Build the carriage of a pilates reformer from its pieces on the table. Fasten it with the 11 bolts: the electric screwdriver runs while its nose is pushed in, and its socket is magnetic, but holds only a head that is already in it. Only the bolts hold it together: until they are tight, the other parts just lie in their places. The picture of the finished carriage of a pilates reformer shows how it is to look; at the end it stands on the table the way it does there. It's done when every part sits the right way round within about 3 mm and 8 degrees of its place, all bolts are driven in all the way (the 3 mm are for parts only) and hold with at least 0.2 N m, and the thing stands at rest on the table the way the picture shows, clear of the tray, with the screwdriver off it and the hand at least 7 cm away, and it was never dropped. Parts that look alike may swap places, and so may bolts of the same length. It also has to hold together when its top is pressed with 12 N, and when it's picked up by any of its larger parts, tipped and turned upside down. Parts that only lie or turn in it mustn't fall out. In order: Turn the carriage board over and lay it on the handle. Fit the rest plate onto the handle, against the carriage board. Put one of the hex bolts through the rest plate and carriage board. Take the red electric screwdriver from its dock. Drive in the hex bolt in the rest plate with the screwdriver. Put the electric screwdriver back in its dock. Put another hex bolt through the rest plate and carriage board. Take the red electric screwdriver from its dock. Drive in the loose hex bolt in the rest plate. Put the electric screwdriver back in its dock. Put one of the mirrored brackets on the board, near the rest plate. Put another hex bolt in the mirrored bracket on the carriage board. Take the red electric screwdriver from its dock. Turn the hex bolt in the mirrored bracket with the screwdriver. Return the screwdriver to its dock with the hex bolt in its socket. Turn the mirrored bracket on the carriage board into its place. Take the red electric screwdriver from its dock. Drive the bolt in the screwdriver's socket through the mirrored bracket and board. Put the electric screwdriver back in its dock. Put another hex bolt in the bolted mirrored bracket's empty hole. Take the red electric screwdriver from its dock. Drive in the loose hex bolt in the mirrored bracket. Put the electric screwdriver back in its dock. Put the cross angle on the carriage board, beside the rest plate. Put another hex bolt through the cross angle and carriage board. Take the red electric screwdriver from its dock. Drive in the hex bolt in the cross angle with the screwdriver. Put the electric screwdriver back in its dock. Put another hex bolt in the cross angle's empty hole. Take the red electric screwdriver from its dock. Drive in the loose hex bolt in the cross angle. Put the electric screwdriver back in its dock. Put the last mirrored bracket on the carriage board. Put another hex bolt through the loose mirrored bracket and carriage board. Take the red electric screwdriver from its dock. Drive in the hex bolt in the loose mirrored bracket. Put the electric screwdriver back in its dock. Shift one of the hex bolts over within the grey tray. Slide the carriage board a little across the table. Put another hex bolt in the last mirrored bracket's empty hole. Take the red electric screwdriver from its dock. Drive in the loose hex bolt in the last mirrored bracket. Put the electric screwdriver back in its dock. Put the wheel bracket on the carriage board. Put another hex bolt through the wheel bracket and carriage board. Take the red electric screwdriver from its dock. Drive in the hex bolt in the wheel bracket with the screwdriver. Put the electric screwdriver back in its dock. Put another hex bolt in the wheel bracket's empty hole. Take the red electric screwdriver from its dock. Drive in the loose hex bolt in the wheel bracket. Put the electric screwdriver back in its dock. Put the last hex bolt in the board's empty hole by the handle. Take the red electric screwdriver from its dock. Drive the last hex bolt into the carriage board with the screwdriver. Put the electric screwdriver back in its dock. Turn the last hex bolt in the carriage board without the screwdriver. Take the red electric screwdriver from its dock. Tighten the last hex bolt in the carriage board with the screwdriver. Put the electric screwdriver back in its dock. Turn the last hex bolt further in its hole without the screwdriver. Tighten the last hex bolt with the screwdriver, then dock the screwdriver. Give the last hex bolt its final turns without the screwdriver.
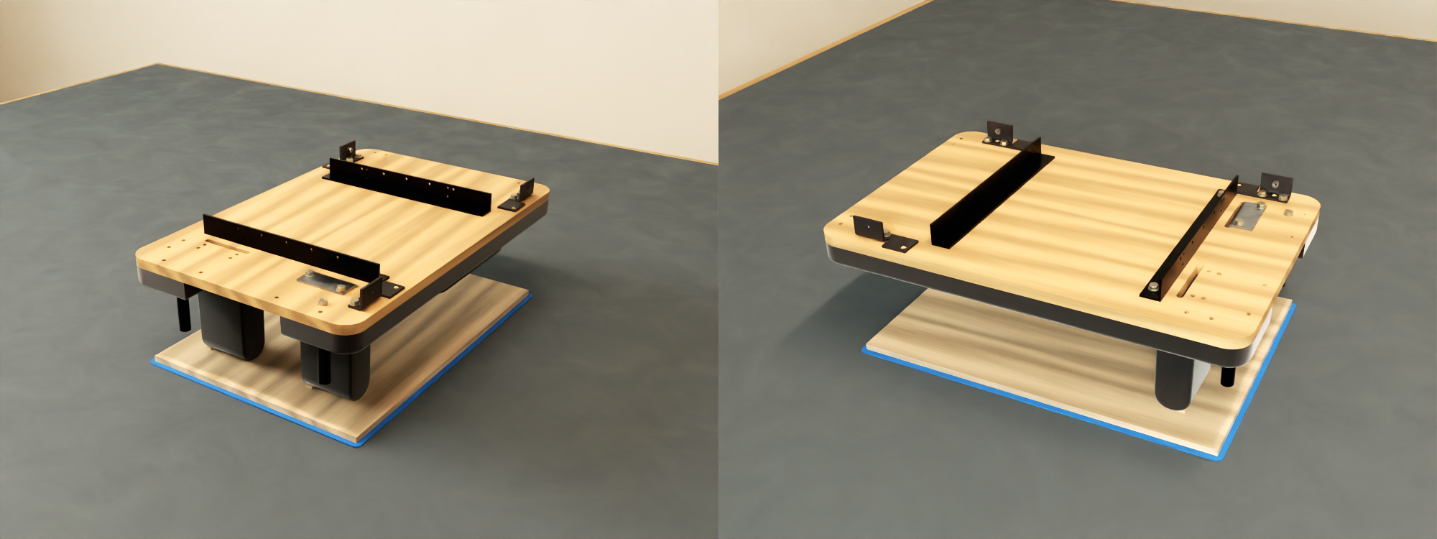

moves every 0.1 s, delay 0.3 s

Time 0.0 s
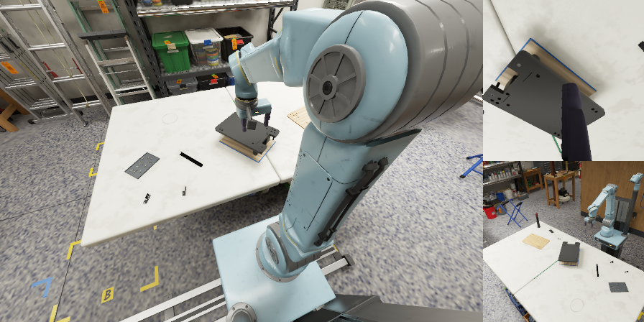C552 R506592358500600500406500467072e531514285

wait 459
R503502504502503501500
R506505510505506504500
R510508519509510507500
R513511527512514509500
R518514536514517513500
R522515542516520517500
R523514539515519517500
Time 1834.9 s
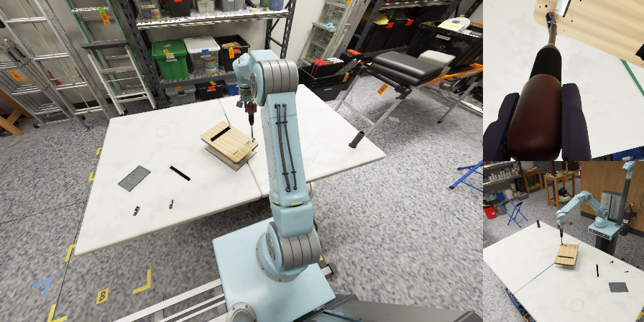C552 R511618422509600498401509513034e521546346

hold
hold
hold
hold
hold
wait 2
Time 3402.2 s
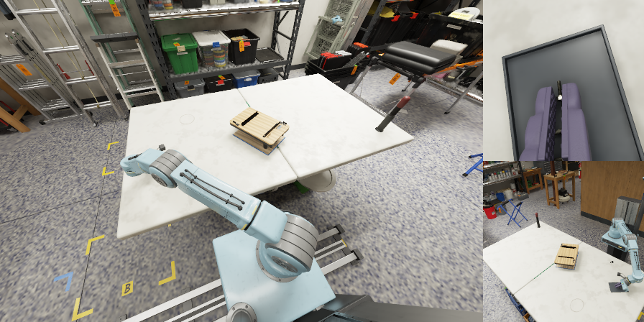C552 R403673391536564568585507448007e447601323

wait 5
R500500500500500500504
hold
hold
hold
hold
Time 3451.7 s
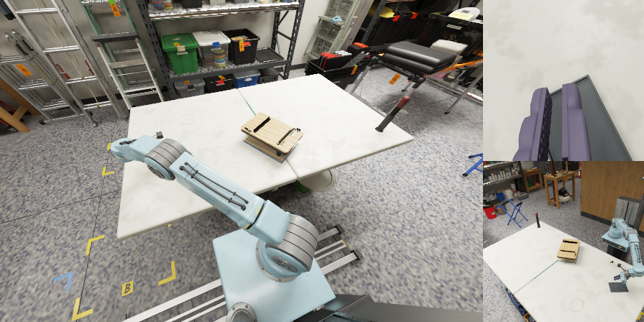C552 R407652392549560563575509434011e450589323

R500521501
R501513501500500500500
R501507500
R501505500
hold
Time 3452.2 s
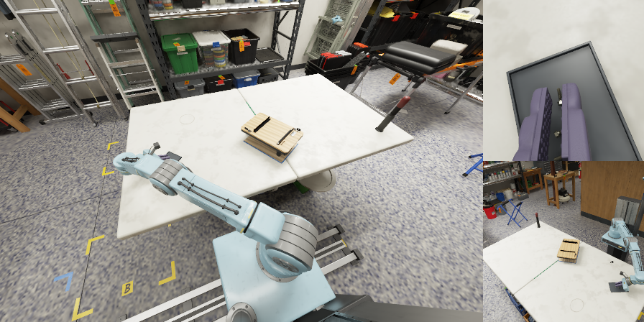C552 R403668390550557565579500439011e445609320

hold
R500500499
hold
hold
hold
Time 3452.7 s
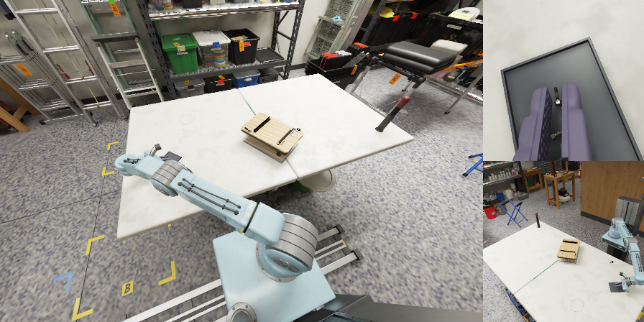C552 R404669390550557565579500439011e445611321

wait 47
R500501500500499500500
R499501501500497500500
R498501501500496500500
R498502501500495500500e502492503
R498502501500495500500
R500503501
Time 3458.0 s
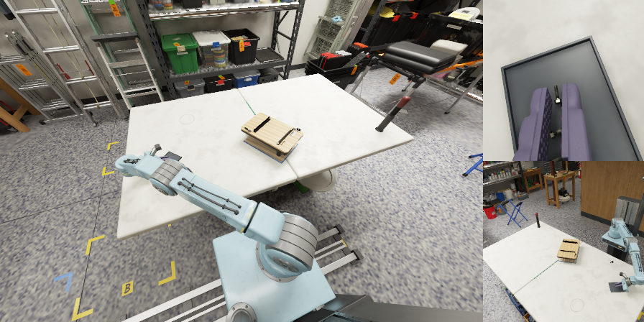C552 R403670390548557566581500441011e445609320

R500504501
R500504501
R500502500
R500502499
hold
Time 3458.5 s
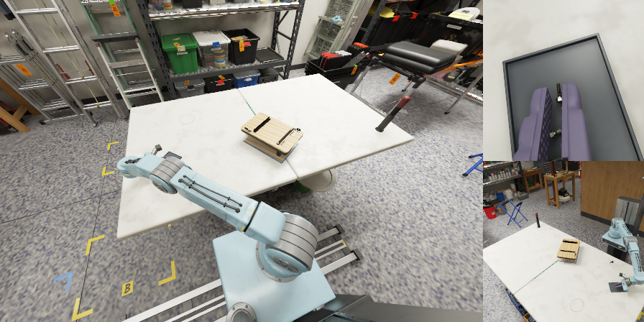C552 R403671391545557569584500445011e445607321

R500502500
R500502500
R500502500
R500501500
R500501500
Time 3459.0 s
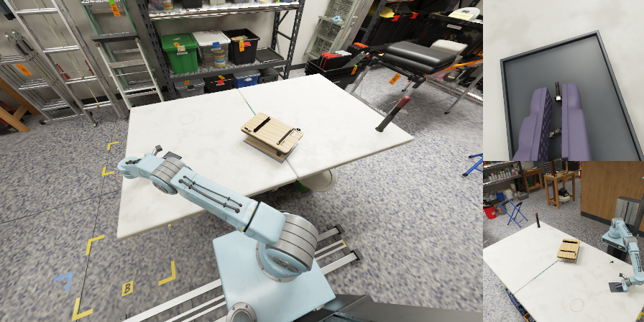C552 R403672391545557569584500445011e445608321

R500500500
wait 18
R499500501
hold
R499501500
hold
R500500500500500500503
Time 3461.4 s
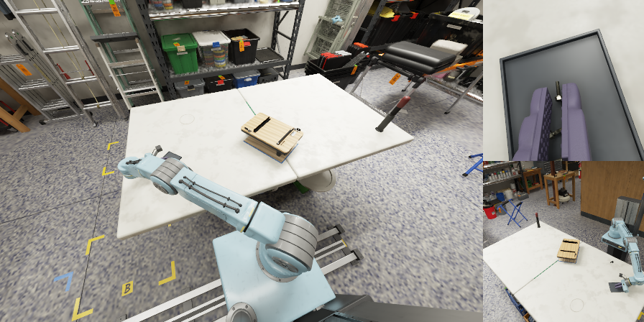C552 R403673391545557569584500445011e445609321

hold
R500501500500500500495
hold
hold
hold
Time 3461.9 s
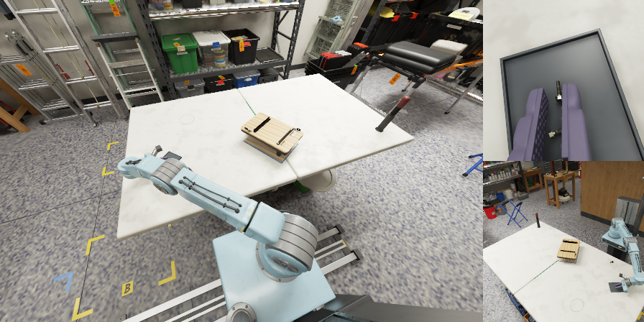C552 R403673391545557569584500445014e445609321

R500500500
R499500501
R499499501
hold
R501497500
R501496500
R501496500
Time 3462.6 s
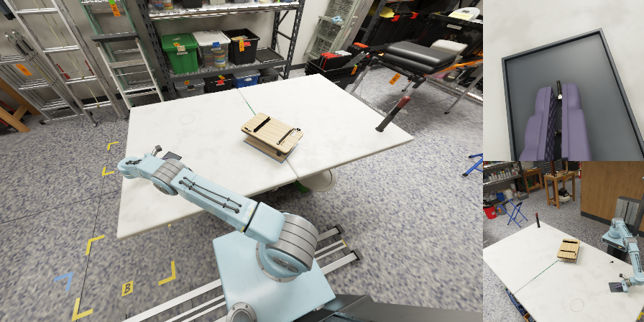C552 R402672391545557569584500445007e445610321

hold
hold
hold
hold
hold
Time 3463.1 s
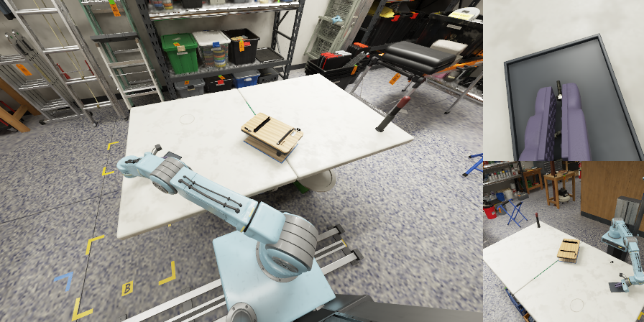C552 R403671391545557569584500445007e445608321

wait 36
R500499500
R500493499
R501486500500501502500
R506485502502505507500
R511487504504510514500
R514492507506515519500
R517495509507519523500
R519497509507521524500
